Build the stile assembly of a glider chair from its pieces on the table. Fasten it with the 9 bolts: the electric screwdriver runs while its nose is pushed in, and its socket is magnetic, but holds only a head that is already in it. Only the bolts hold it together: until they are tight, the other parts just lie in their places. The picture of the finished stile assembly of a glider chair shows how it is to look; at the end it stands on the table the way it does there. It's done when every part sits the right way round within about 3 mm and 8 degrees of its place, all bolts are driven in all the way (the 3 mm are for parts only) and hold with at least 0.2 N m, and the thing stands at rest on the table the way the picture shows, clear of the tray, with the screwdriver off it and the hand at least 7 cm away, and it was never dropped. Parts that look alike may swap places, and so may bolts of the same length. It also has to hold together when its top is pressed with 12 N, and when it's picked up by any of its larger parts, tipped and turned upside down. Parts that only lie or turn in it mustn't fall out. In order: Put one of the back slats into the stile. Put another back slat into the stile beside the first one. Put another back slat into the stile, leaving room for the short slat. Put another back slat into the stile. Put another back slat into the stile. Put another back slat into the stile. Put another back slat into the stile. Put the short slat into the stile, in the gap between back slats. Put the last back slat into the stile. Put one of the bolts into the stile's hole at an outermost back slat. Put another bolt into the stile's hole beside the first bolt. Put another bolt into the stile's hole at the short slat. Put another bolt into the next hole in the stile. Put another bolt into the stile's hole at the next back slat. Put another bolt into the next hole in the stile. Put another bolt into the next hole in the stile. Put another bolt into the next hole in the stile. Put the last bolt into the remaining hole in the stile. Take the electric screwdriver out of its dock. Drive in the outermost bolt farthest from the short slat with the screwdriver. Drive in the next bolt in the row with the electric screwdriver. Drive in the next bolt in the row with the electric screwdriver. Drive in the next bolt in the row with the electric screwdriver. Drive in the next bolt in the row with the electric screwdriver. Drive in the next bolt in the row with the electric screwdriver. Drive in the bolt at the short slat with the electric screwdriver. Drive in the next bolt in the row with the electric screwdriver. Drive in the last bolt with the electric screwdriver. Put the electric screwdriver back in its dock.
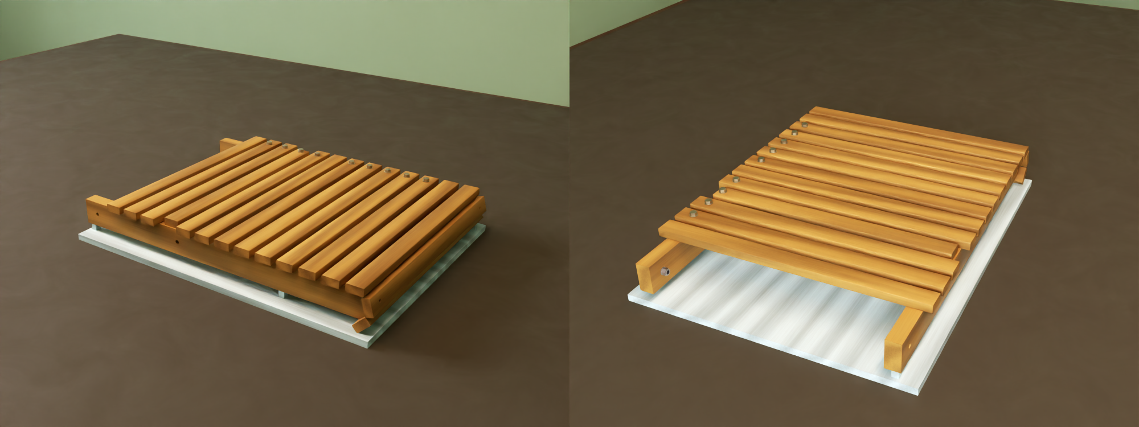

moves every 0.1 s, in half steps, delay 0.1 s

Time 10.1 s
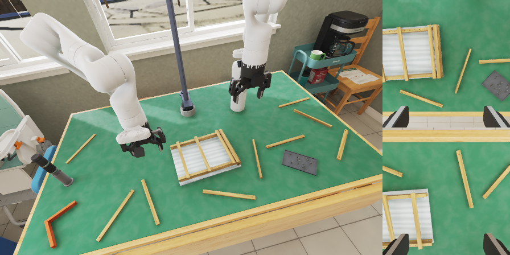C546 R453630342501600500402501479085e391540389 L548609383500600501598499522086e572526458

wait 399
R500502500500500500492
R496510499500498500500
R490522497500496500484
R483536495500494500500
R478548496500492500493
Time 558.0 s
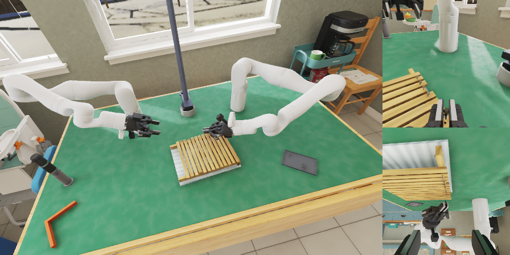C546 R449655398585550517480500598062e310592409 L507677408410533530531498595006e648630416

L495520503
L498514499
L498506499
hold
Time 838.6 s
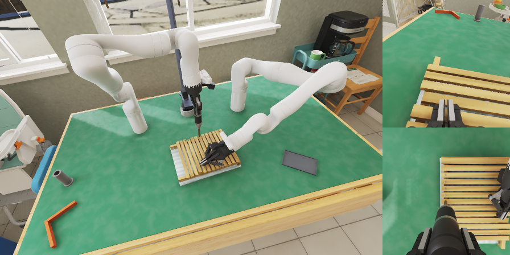C546 R498640408506600501529499404036e423552374 L502685364417549475463485592003e634607404

R501508498
hold
hold
hold
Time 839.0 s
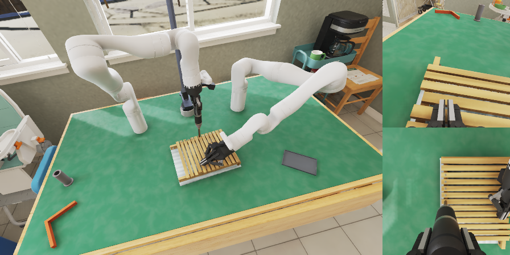C546 R498640408506600501529500404036e423553374 L502685364417549475463485592003e634607404

hold
hold
R500508500
hold
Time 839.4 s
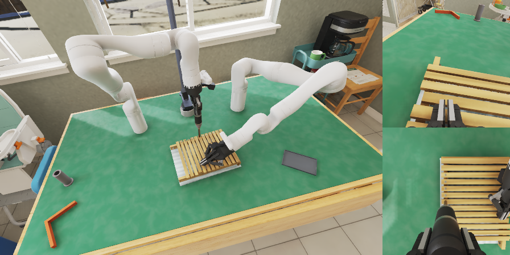C546 R498640408506600501529500404036e423553374 L502685364417549475463485592003e634607403

hold
R498508499
hold
hold
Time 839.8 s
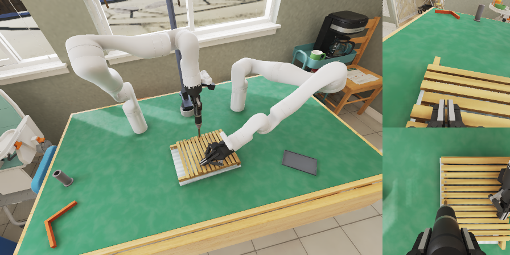C546 R498640408506600501529499404036e423553374 L502685364417549475463485592003e634607403

hold
hold
hold
hold
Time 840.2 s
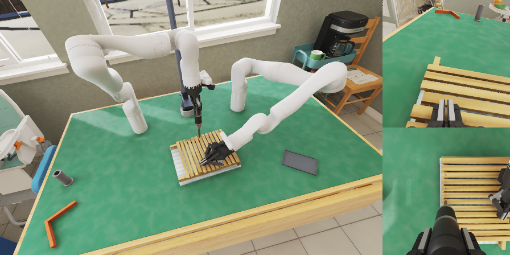C546 R498640408506600501529499404036e423553374 L502685364417549475463485592003e634607404

hold
R498508499
hold
R501508498
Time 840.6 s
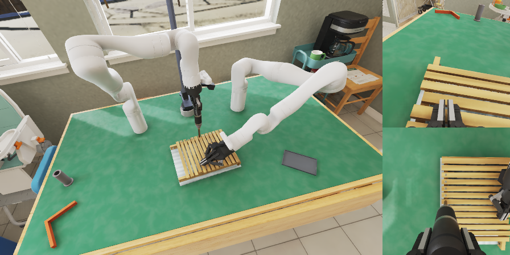C546 R498640408506600501529499404036e423553374 L502685364417549475463485592003e634607403

R501508498
hold
hold
hold
